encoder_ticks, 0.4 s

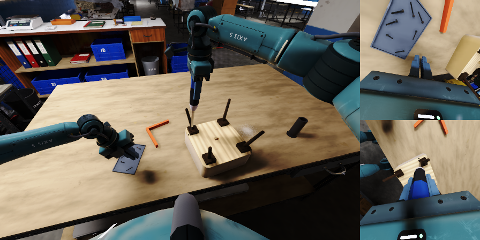R joints 99 9 -89 61 -84 96 -48, 554 -35 295, 0 1 -100, 99 17 0, 31. L joints 60 59 -82 106 -97 55 61, 438 195 74, 12 -41 -90, 29 -86 43, 6. Torso joints 406. Base. Head 2 43. Camera 112 3 579, 73 3 -68, 4 -100 0
3169,2155,1041,2745,1094,3142,1507,31,2734,2719,1112,3253,948,2674,2746,6,406,0,0,2048,2071,2538

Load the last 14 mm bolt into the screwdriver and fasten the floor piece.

3173,2155,1043,2745,1097,3146,1507,0,2777,2679,1070,3216,876,2794,3155,8,403,0,0,2048,2073,2538
